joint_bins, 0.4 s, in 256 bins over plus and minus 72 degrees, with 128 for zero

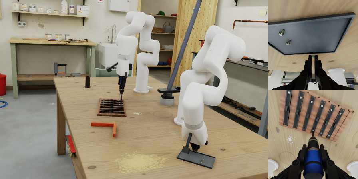R joints 47 1 3 125 -1 54 48, 354 19 173, 0 -1 -100, 5 -100 1, 31. L joints 74 -30 -129 123 -33 72 2, 220 664 46, -40 -28 -87, 58 -81 0, 6. Camera 873 1490 560, -37 -89 -27, -93 36 7

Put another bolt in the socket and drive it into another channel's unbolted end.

128 128 128 128 128 128 128 0 120 146 150 151 118 109 98 11
